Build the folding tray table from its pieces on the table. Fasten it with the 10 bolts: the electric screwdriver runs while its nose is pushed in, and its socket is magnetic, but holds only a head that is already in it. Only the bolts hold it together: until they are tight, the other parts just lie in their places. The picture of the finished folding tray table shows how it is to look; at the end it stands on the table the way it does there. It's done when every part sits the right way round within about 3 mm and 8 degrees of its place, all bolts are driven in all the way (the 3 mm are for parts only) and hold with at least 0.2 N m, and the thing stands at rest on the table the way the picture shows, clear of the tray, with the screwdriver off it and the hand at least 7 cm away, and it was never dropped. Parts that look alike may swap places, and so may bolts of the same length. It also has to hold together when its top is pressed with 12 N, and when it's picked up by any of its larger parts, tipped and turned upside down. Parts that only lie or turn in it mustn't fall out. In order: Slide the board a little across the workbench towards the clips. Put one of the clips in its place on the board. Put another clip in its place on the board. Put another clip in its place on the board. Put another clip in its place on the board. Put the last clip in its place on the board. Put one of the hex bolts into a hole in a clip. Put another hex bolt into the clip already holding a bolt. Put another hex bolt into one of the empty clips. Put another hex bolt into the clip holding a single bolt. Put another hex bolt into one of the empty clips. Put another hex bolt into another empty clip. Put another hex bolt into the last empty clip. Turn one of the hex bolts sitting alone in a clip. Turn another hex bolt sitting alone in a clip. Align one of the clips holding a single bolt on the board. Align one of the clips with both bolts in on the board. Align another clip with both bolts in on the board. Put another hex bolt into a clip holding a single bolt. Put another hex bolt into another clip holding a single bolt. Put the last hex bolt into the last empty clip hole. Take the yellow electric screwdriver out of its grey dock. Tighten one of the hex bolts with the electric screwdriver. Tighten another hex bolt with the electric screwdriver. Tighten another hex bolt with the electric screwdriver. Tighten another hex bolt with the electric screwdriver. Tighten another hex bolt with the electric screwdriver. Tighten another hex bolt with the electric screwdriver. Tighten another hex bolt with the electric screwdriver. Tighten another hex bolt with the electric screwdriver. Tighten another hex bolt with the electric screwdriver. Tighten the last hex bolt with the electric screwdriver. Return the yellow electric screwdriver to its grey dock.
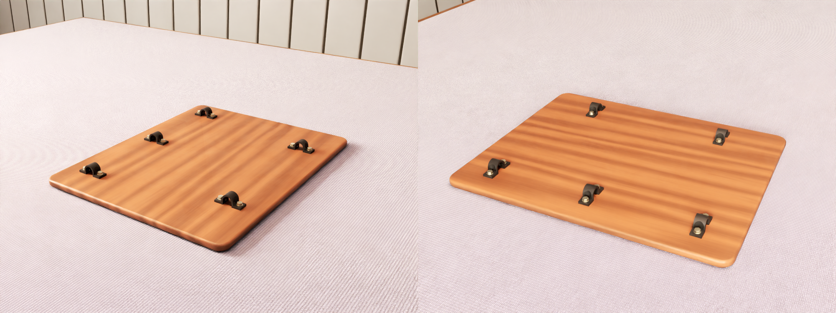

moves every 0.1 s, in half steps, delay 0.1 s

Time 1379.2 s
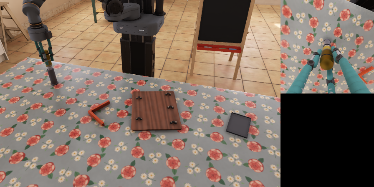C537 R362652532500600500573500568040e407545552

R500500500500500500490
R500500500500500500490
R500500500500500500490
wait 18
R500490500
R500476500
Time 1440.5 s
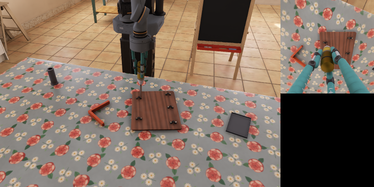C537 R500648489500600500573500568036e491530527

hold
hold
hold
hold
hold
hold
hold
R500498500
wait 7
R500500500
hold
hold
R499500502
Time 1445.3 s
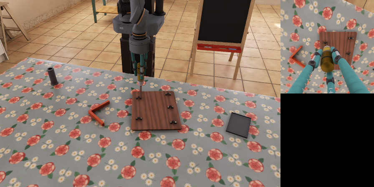C537 R500651489501600499573500568036e491531526

hold
hold
R500506500
hold
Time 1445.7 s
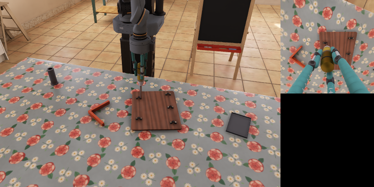C537 R500651489501600499573500568036e491531526

hold
hold
Re490506497
hold
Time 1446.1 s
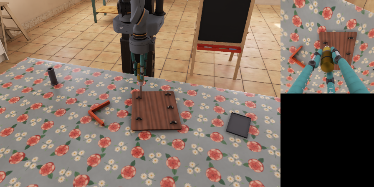C537 R500651489500600499573500568036e491531526

hold
hold
hold
hold
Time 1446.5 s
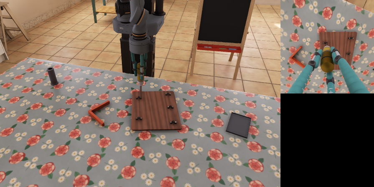C537 R500651489501600499573500568036e490532526

hold
R500506500
hold
hold
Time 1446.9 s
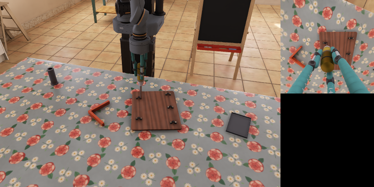C537 R500651489501600499573500568036e490532526

R502508501
hold
R500506500
hold
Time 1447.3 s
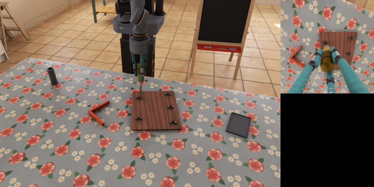C537 R500651489501600499573500568036e490532525

R500506500
hold
hold
R502508501
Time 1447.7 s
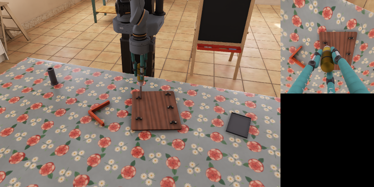C537 R500651489501600499573500568036e490532525

hold
hold
hold
hold
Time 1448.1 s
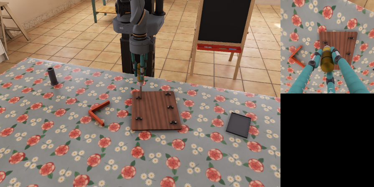C537 R500651489501600499572500569036e490532526

hold
hold
R499506502
hold
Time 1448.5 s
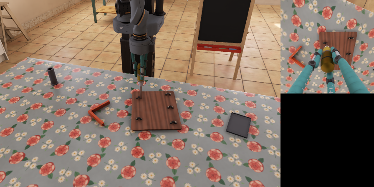C537 R500652489501600499573500568036e490532525

R500508500
hold
hold
hold
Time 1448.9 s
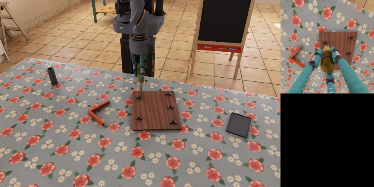C537 R500652489501600499573500568036e490532525

hold
hold
hold
hold
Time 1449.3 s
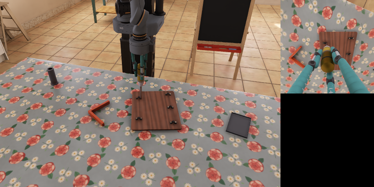C537 R500652489501600499573500568036e490532525

hold
hold
hold
hold
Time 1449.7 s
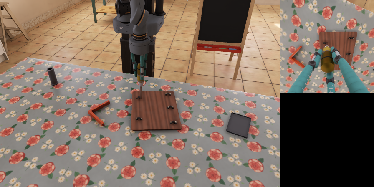C537 R500652489501600499573500568036e490532525

hold
hold
hold
hold
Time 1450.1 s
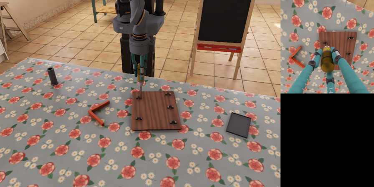C537 R500652489501600499573500568036e490532525

hold
hold
hold
hold
hold
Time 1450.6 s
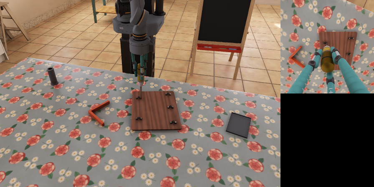C537 R500652489501600499573500568036e490532525

hold
hold
hold
hold
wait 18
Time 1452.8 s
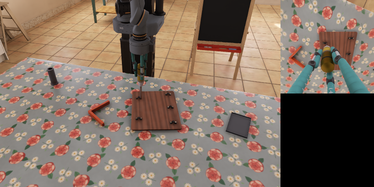C537 R500652489501600499573500568036e490532525

hold
hold
hold
hold
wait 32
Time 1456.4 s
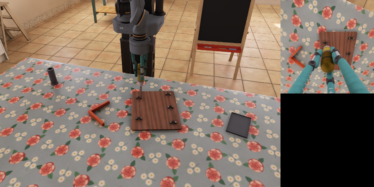C537 R500652489501600499573500568036e490532525

hold
hold
hold
hold
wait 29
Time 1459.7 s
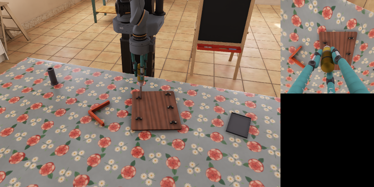C537 R500652489501600499573500568036e490532525

hold
hold
hold
hold
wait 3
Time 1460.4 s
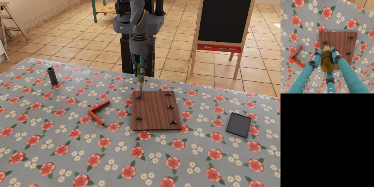C537 R500652489501600499573500568036e490532525

hold
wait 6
R504506501501500503500
R513502500501500509500
R520500498500500513500
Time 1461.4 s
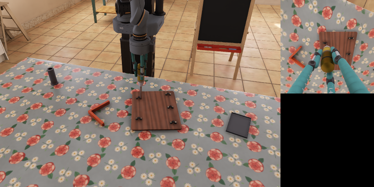C537 R500651489500600499573501568036e492532525

R525502500501500517500
R529504501498498518500
R527506500498498518500
R528506498499500516500
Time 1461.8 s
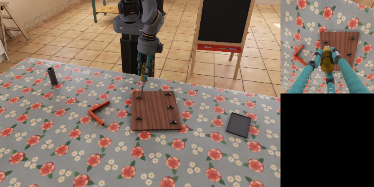C537 R506651489485599499572512568036e504534525

R527508500499500516500
R527512500499500516500
R530512499499498516500
R530512499499498516500
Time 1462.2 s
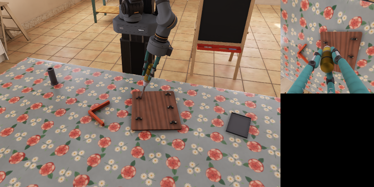C537 R512652489470595499570523568036e516539524

R528512498500500515500
R525510500500500513500
R521510498499498510500
R517506499498498508500
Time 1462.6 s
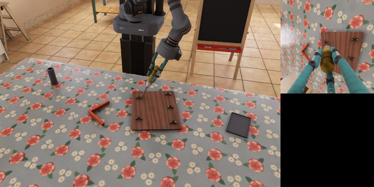C537 R517654489457590500566532568036e527546522

R513500498499500504500
R507492498
R498482499
R496472501500500494500
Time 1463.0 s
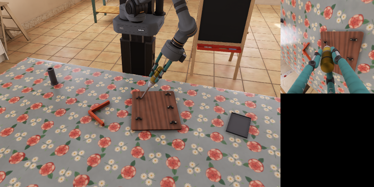C537 R519654488455589499565534568036e528546523

R503464503499500483500
R520464509501500471500
R545470516501500463500
R563478520502500461500
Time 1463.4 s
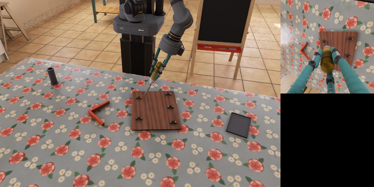C537 R524647490473596499571520568037e519536528

R568484517501500463500
R560488515500500466500
R541490511501500475500
R523494507500500485500
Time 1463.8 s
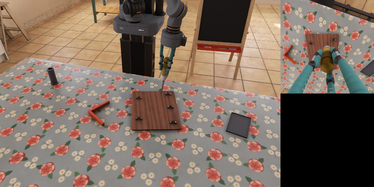C537 R535645494495600499573504568036e514532532

R511496504
R504498501501500498500
hold
hold
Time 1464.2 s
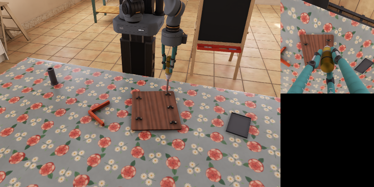C537 R537644494500600500573500568036e513532532

hold
hold
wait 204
R499498502
R498502506497502501500
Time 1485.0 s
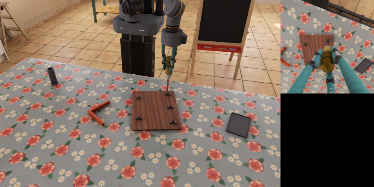C537 R537644494500600500573500568036e513532532

R496510513491502501500
R494518525487500502500e498492520
R496518532487498500500
R497514530490498497500
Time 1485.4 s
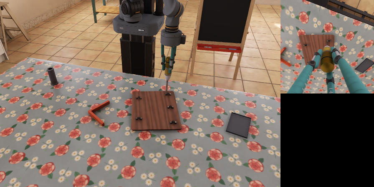C537 R536648499500600490573507568036e513530536

R500506521
hold
R502498501500500500500
hold
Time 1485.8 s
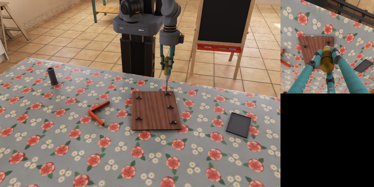C537 R536649501500599489573507568036e513529537

R499498502
hold
hold
hold
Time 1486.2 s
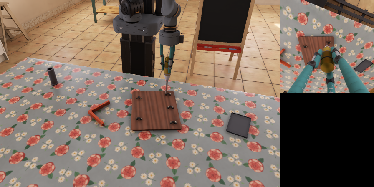C537 R536649501500599489573507568036e513529537

hold
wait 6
R502498501
hold
hold
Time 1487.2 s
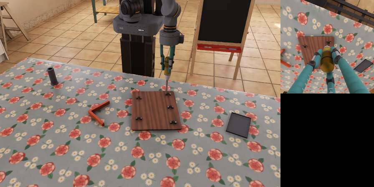C537 R536649501500599489573508568036e514529537

hold
hold
hold
hold
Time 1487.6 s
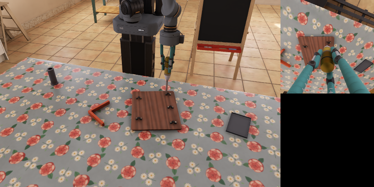C537 R536649501500599489573507568036e514529537

hold
hold
hold
hold
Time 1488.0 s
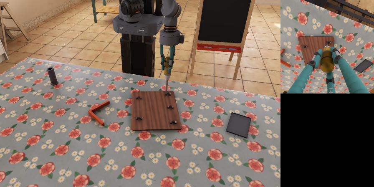C537 R536649501500599489573507568036e514529537

hold
hold
hold
hold
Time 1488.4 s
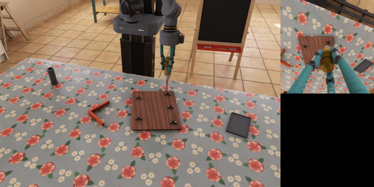C537 R536649501500599489573507568036e514529537

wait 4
R500500500
hold
hold
hold
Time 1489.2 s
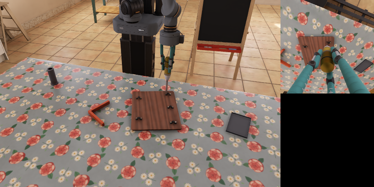C537 R536649501500599489573507568036e514529537

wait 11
R500504500
hold
R500504500
R501504498
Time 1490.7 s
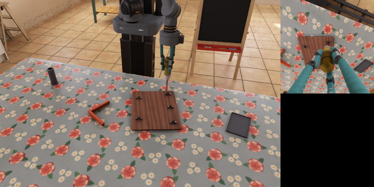C537 R536650501500599489573508568036e514529537

R501506498
hold
hold
R501504498503500499500
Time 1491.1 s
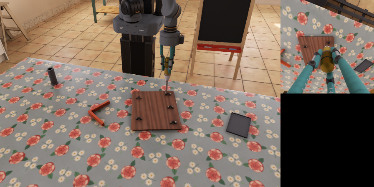C537 R536650501500599489573508568036e514529537

R502504494
R500504492505500497500
R499504489507500498500
R500504487507500498500
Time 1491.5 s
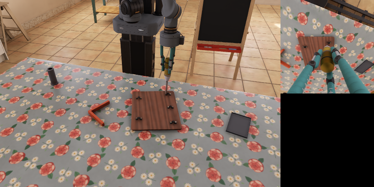C537 R536650500500600493573505568036e514531534

R500504487507500498500
R499504489507500498500
R499506491
R500504494503500499500
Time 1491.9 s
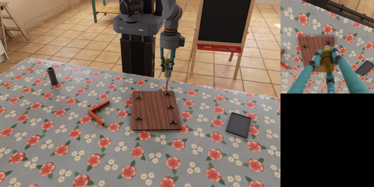C537 R536650498500600498573501568036e513533531

hold
hold
hold
hold
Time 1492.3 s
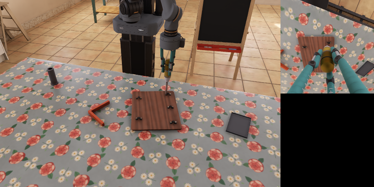C537 R536650497500600499573500568036e513533531

hold
R501504498
hold
hold
